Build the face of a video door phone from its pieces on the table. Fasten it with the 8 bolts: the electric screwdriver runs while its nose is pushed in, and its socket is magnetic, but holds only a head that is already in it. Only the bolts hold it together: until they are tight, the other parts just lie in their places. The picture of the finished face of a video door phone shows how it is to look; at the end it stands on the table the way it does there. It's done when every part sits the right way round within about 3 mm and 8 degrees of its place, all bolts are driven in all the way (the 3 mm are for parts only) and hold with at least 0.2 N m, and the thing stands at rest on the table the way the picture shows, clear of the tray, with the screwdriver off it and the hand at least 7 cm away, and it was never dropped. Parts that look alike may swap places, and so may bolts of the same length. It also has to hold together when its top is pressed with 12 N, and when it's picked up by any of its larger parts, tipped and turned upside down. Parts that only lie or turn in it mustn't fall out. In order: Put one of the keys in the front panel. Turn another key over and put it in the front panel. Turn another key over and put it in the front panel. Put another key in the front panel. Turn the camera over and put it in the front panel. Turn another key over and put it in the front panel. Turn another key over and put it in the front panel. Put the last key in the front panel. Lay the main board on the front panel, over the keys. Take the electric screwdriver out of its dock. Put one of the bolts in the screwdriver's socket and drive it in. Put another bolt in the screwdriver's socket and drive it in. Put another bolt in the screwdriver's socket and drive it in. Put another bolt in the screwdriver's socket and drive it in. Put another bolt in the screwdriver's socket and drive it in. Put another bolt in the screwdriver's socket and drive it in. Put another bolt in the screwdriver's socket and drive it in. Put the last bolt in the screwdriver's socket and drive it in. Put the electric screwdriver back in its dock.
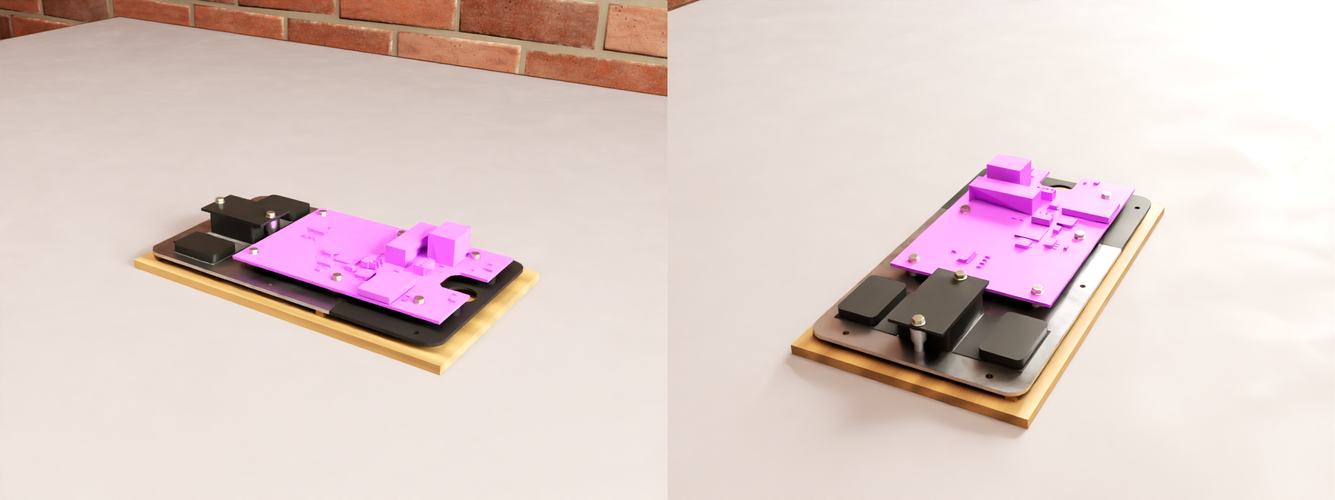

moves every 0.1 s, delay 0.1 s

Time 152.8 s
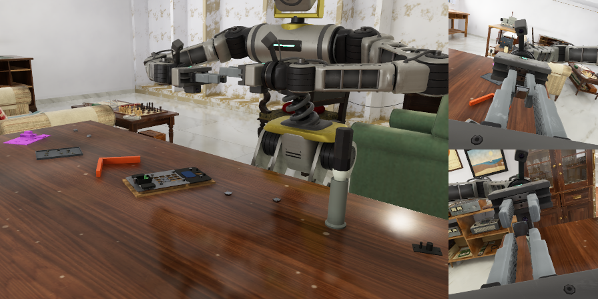C516 R500534524576499435435500424016e443537630 L503529521424501564564499576025e617525483

R493506502501498505500 L521512470508499485500
R489513504501496510500 L521516466511498478500e515482504
R485521505501494516500 L520519465513496473500
R480529505502491523500 L519521464515495470500
R477536505503489528500 L520524464515494469500
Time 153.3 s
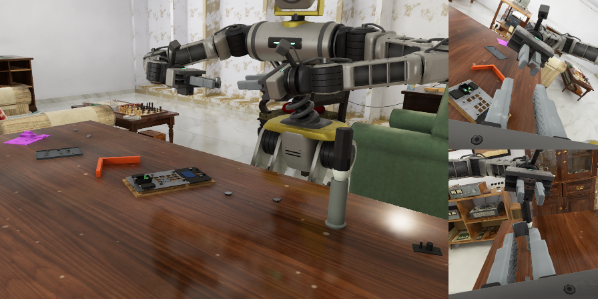C516 R496539525579511440440491420016e442533630 L514535505423515563556467576025e626518485

R475539504503487530500 L522522465515492469500
R473541504503486531500 L524522467514490470500
R472541504504486532500 L524521469514488470500
R472540504504485532500 L524521471514487470500
R471539504504484531500 L525521472513486471500e501489501
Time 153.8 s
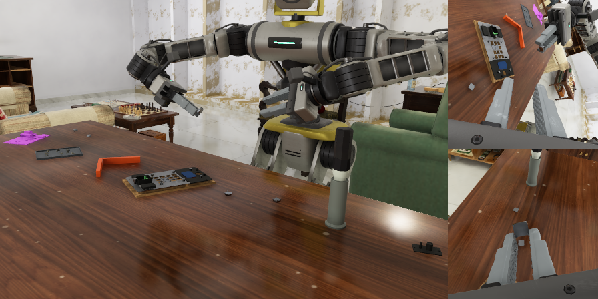C516 R481562528570560463476470408016e441525619 L527548486430542558507424565025e629512486

R470539503504484530500 L526521472512484471500
R470538503505484530500 L527521472512482472500
R469538503506483530500 L529522474511481472500
R468537502506483530500e504491475 L531522475510480473500
R470535502506483528500 L531522476509478474500e503494502
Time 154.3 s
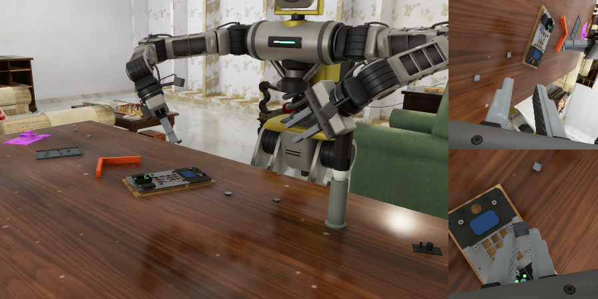C516 R465583530535593487521479405016e442520607 L541559471441565549449424540025e630509487

R474532502505485524500 L532522477508477474500
R480529502504488519500 L532519478507476475500
R486529503503492513500 L533522480507475476500e506503503
R491523501502495508500 L534520479505474478500
R496518501 L535520481504473478500e509505504
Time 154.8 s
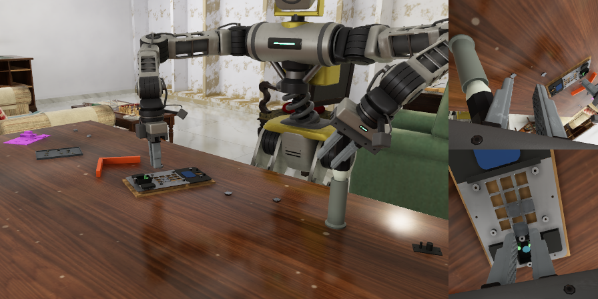C516 R453599531502600499546498411016e445521599 L558571459456582536412453499025e633507488

R500513500 L535520482503472479500
R500509500 L536522482502471480500
R500506500 L538521483500470481500e511506506
L540519485499470482500
L541519488498469483500
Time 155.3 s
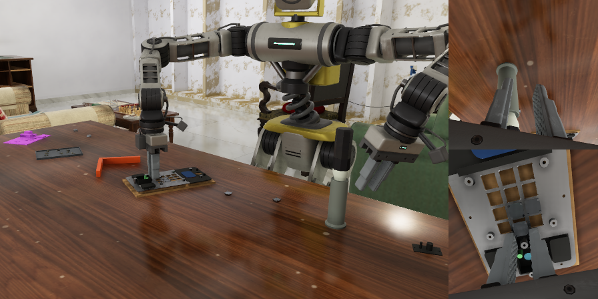C516 R453605531500600499547499412016e446524598 L578582450474594521415487450025e638510491

L542518489497469484500
L542519491496469486500
L540520492495470487500
L535520494495474489500
L527517495496480492500
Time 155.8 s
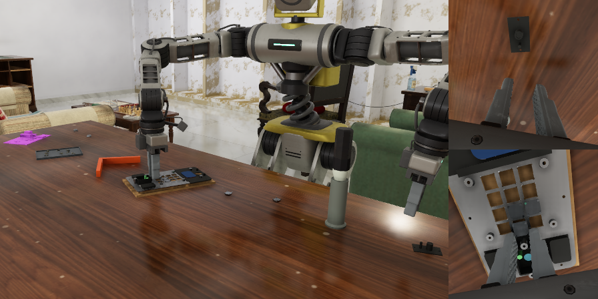C516 R453605531500600499547499412016e446524598 L600592444493600505453501412025e645513496

L519514497497485494500
L511510498498492496500
L505506499499497498500
L501503500500499500500
hold
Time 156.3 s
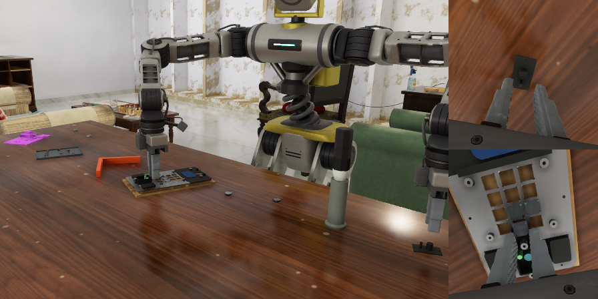C516 R453605531500600499547499412016e446524598 L607598443500600500470500405025e646513496

hold
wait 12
R500501500
R500502500
R500504500
R499505500
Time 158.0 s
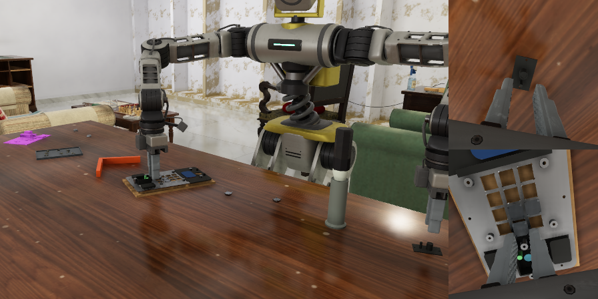C516 R453605531500600499547499412016e446524598 L607598443500600500470500405025e646513496

R499505500
R500503500
R500502500500500501515
R500501500500500501505
R500501500500500500500
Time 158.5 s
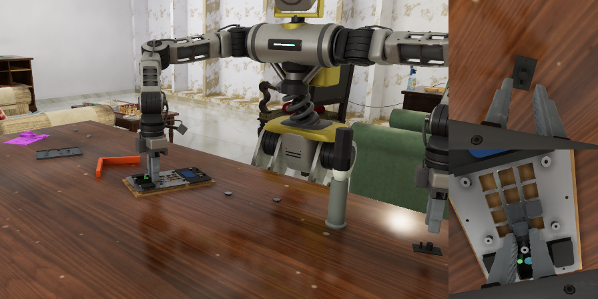C516 R453607531500600499547500412031e446525598 L607598443500600500470500405025e646513496

hold
hold
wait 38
R500499500
R500496500
R500491499
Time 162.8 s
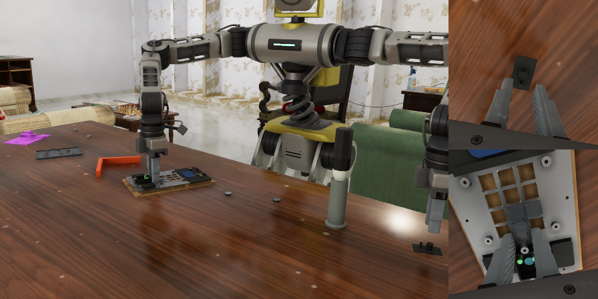C516 R453607531500600499547499412021e446525598 L607598443500600500470500405025e646513496

R502485499500501500500
R506481499500503500500
R512479497500507500500
R520480495500511500500
R531485492500515500500
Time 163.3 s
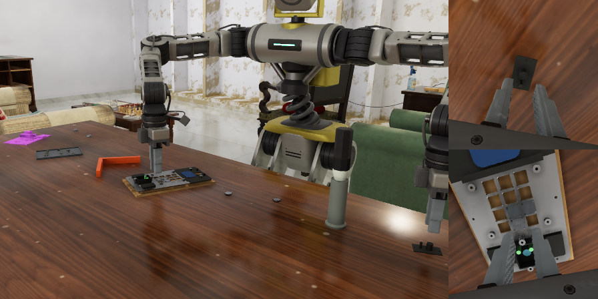C516 R456598530500600499540499409021e445520598 L607598443500600500470500405025e646513496

R539491491500519500505
R545495489500523500500
R548498488500525499497
R551501487500526499500
R550503487500525499500
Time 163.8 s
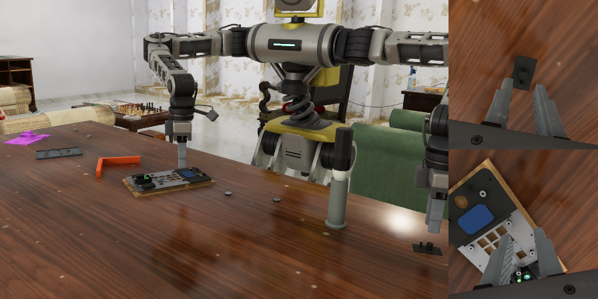C516 R479594524500600499503499400024e451520587 L607598443500600500470500405025e646513496

R548505487500525500500
R543505488500524500500e522503473
R537505490500520500500
R529504492500515500500
R520503496500511499504 L500500500
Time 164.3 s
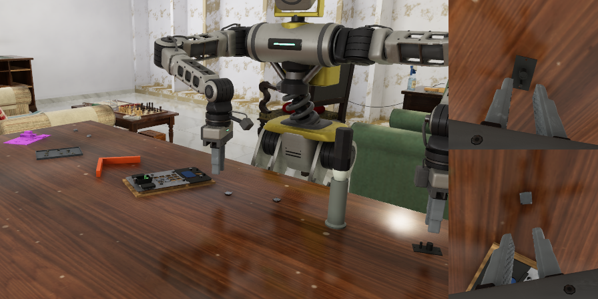C516 R500596519500600500465500406024e460522576 L607598443500600500470500404025e645513496

R512501497500507499500
R505501499
hold
R500500500500500500504
R500500500500500500504
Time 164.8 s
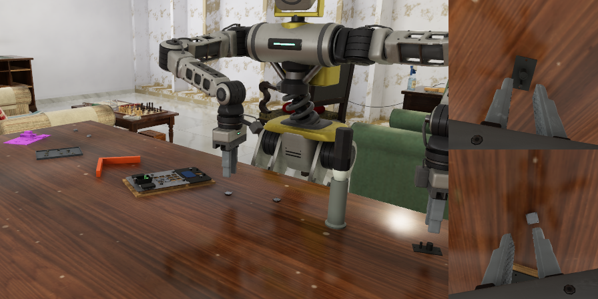C516 R506597517501600500455501411028e463523572 L607598443500600500470500404025e645513496

R500500500500500500497
hold
hold
hold
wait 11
R500500500500504500500
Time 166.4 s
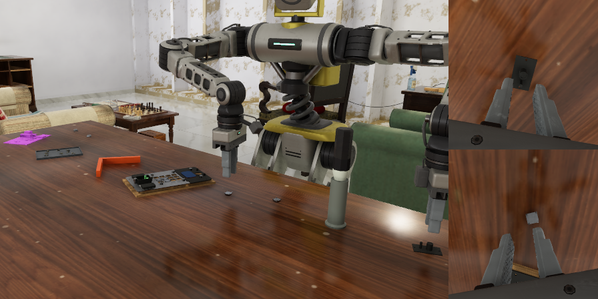C516 R506597517501600500455501411025e463523572 L607598443500600500470500405025e645513496

R500501499500510500500
R500503498500520500500
R501505498500528500500
R500506498500533500500
R500506497500536500500
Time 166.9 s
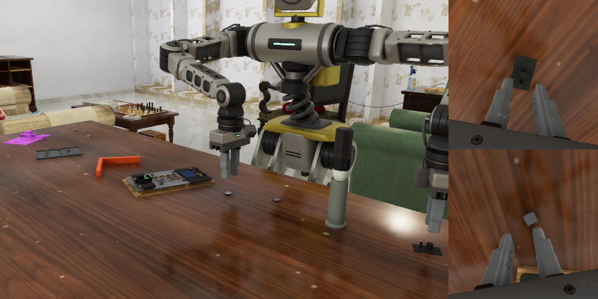C516 R506599516501600500424501435025e464525572 L607598443500600500470500405025e645513496

R499506496500538501500
R499506497500538501500
R499506497500538500500
R499505496499538500500
R499506496500537500500
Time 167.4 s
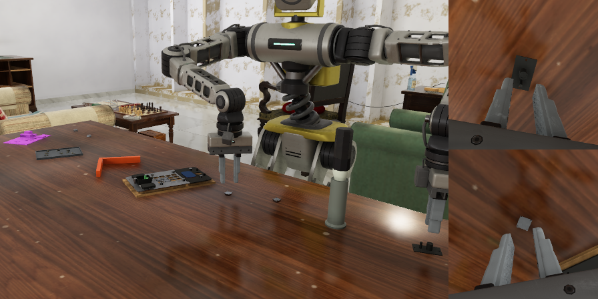C516 R505602515500600500400500499025e465528572 L607598443500600500470500405025e645513496

R500507497500535500500
R500508498500528500500
R499508498500521500500
R499510499500512500500
R500510500500505500500
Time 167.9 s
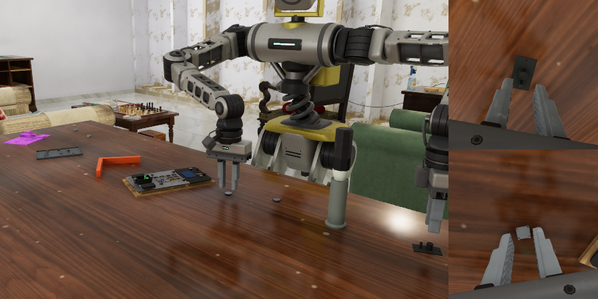C516 R505606513501600501410500543025e467532571 L607598443500600500470500405025e645513496

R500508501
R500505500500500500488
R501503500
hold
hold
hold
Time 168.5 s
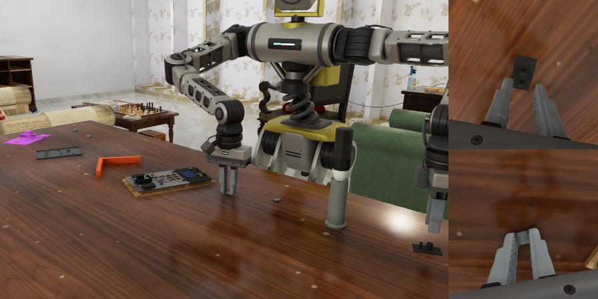C516 R505609513500600500411500545016e468533571 L607598443500600500470500405025e645513496

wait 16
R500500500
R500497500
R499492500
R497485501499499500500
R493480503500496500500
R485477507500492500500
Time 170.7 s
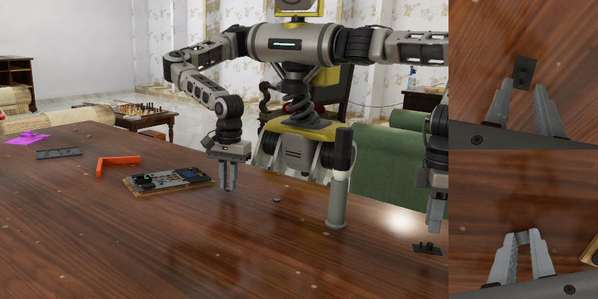C516 R505604514501600500410501543016e466531572 L607598443500600500470500405025e645513496

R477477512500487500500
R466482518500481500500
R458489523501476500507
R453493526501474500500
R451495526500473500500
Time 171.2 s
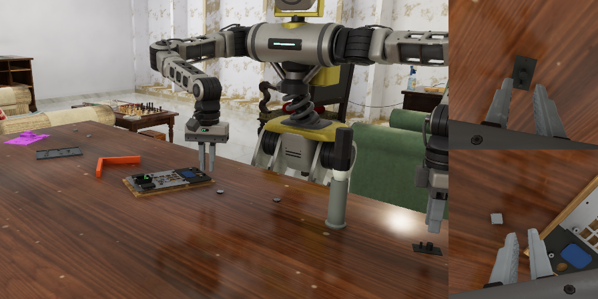C516 R486595524501600500400501507013e452523586 L607598443500600500470500405025e645513496

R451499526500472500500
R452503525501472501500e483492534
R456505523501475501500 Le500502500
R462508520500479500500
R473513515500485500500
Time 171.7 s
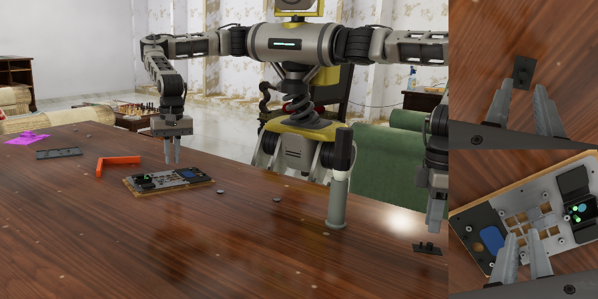C516 R462596537500600500408500462013e443521604 L607598443500600500470500405025e646514496

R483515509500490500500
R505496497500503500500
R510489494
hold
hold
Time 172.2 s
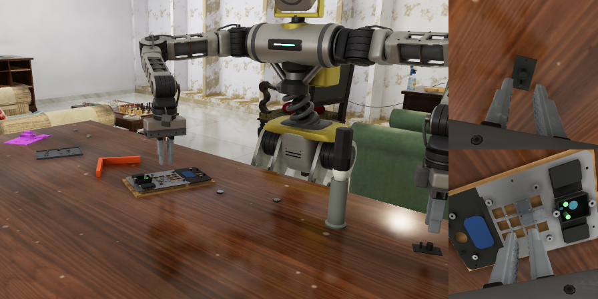C516 R460597537500600500408500460013e443522605 L607598443500600500470500405025e646513496

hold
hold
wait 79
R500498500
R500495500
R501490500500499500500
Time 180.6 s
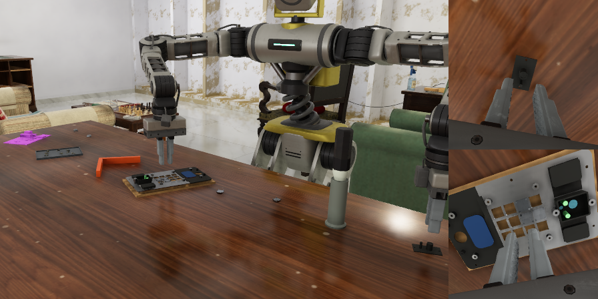C516 R460596537500600500408500460013e443521605 L607598443500600500470500405025e646513496

R503485499
R507484497500496500504
R514485493500492500500
R522490490500487500500
R530498487501483500500
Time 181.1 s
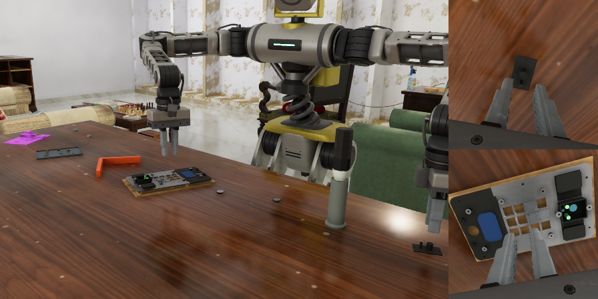C516 R465589535500600499412500452017e443519604 L607598443500600500470500405025e646513496

R537505484501479500500
R543509481500476500500
R546512481500475500505
R546513481500476500500
R541512483500478500500
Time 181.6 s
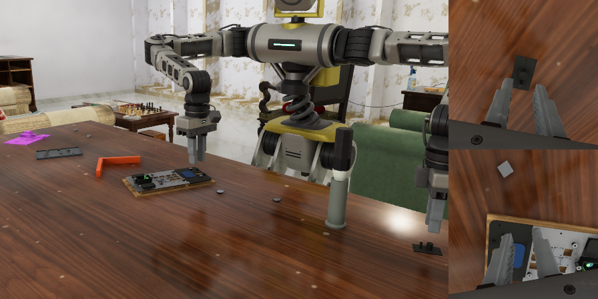C516 R488593525500600500442500418022e452522585 L607598443500600500470500405025e646513496

R533510486500481499500
R524507489500486499503
R516505493500491500500
R510503496499495500500
hold
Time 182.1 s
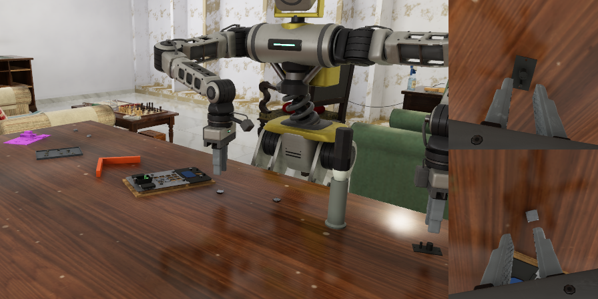C516 R500597520500600500463500407025e459525577 L607598443500600500470500405025e646513496

hold
R499500500500500500500
hold
R500500500
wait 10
R500501500500504500500
R500502500500509500500
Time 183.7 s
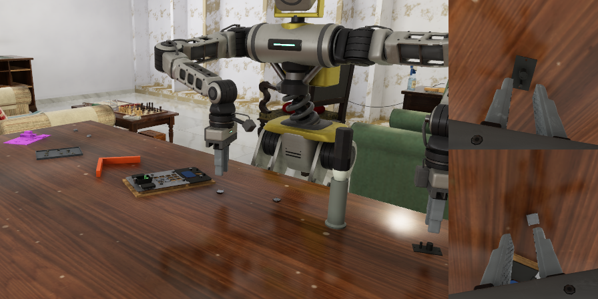C516 R500597520500600500463500407025e459525577 L607598443500600500470500405025e646513496

R500503499500518500500e501499498
R499504497500526500500
R499505497500532500500
R499505497500536500500
R499506497500538500500
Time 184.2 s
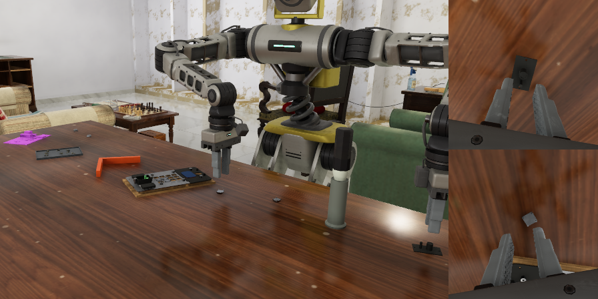C516 R500599519500600500427501431025e460526576 L607598443500600500470500405025e646514497

R499506497500538500500
R500506497500538500500
R500506497500538500500
R500506497500537500500
R499506497500536500500
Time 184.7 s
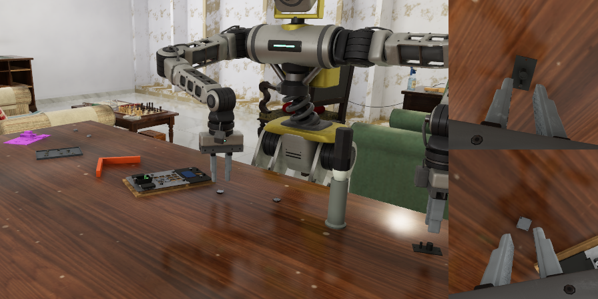C516 R500602517501600500400501495025e461529576 L607598443500600500470500405025e646514497

R499508498500530500500
R499509498500523500500
R500510499500514500500
R500510500500506500500
R500509500
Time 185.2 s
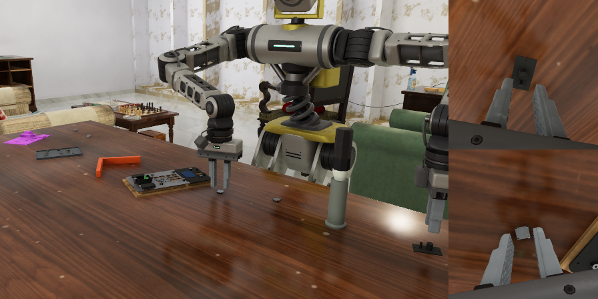C516 R500607516501600500407501536025e463533575 L607598443500600500470500405025e646514497

R500506499500500500485
R500503500
hold
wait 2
R500501500
hold
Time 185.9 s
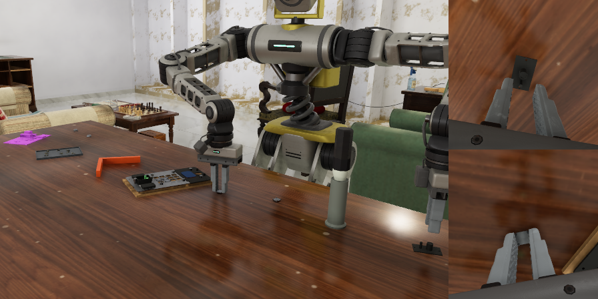C516 R500609516501600500407501537016e463534575 L607598443500600500470500405025e646514497

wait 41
R500497500
R500492501
R498485501499499500500
R494480503500497500500
R487477506500493500500
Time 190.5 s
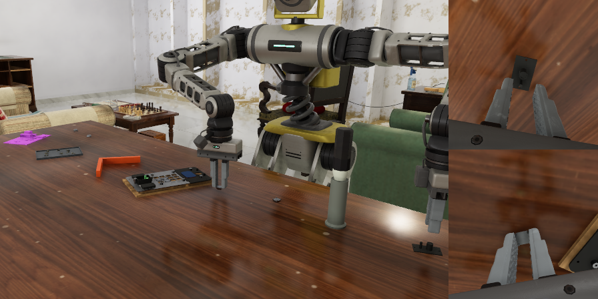C516 R498603517501600500406501535016e461531576 L607598443500600500470500405025e646514497

R479477511500488500500
R469481516500482500500
R462487520501477500500
R457493523501475500500
R455497525501474500500
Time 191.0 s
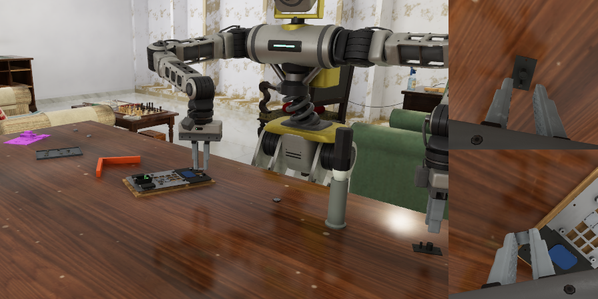C516 R482595526501600500400501501016e450524589 L607598443500600500470500405025e646514497

R456500526501473500500
R458501524500474500500
R463505520500477500500e490495527
R468510516500482500500 Le499497499
R477515511501487500500
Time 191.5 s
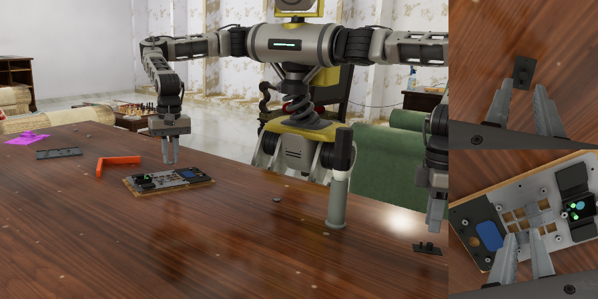C516 R462595537501600501407501462016e444522603 L607597443500600500470500404025e646513496

R487518507501492500500
R494514502500496501500
R498513501
R500510500
R500506500
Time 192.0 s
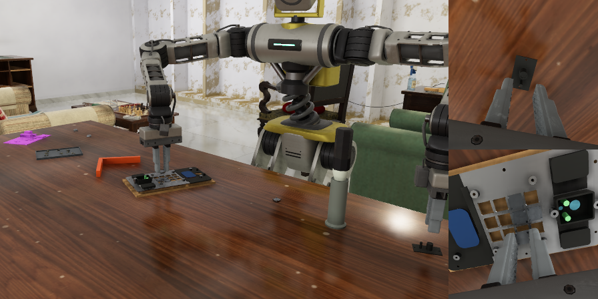C516 R457604539500600501412501453016e443526606 L607598443500600500470500405025e646513496

hold
hold
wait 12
R500501500
R500502500
R500503500
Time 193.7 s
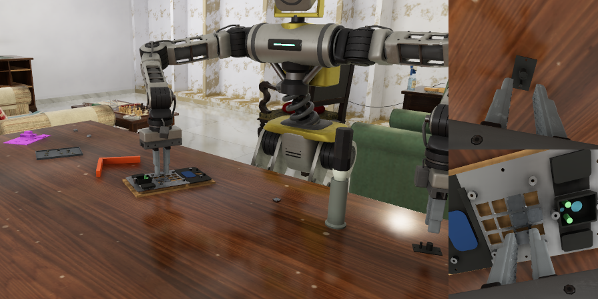C516 R457605539500600501412501453016e443526606 L607598443500600500470500405025e646513496

R500504500
R500505500
R500504500
R500503500500500500515
R500502501500500500505
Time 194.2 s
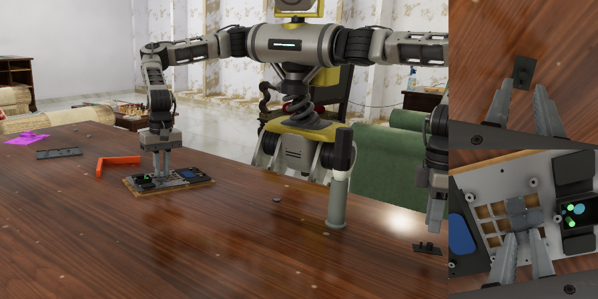C516 R457607539500600501412501453031e444527605 L607598443500600500470500405025e646513496

hold
hold
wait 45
L500501500
L500503500
L500506500
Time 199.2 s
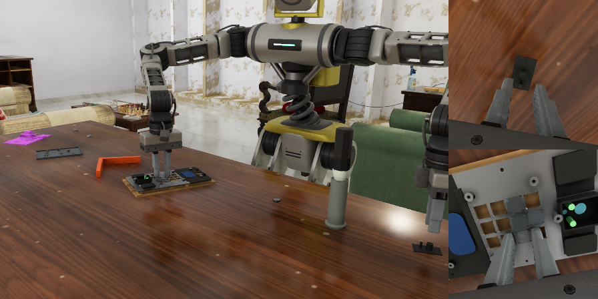C516 R457607539500600501412501453021e444528605 L607598443500600500470500404025e645514496

L500510500
L500514500e498506498
Re500497499 L501516500499500500500
L501516500e497506498
Re500497499 L500513500
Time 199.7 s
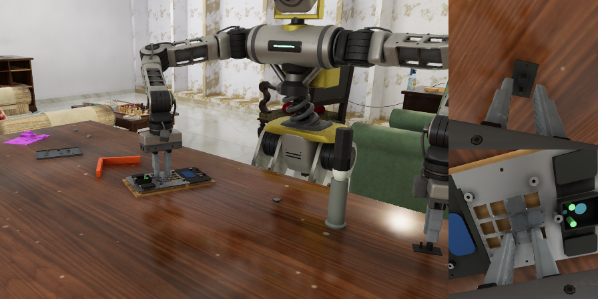C516 R457607539500600501412501453021e444528605 L607604443500600500470500404025e644515495

L501511500e498506498
L500506499
L501505500
L500501500
hold
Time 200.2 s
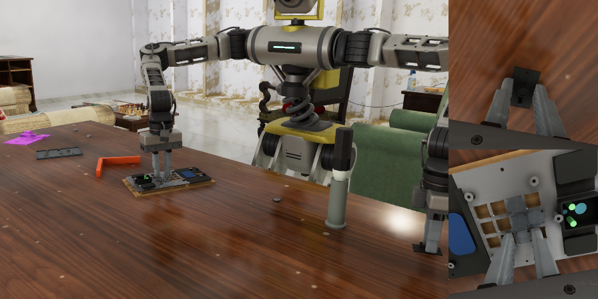C516 R457607539500600501412501453021e443527605 L607609443500600499470499404025e643516494

hold
L500501500500500500482
hold
L500500500
hold
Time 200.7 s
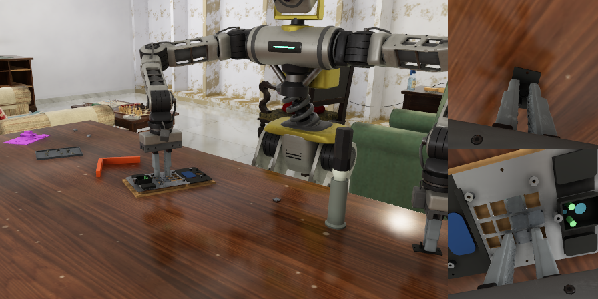C516 R457607539500600501412501453021e443528605 L607609443500600499470499405011e643517494

hold
L500500500500500500504
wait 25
R500499500 L500499500
R500495500 L500495500
R500489500500500499500 L500490500
R501482500499500498500 L499483501500501501500
R504475499498498495506 L497476504501504502500
R510467497496496490500 L495470510501508503500
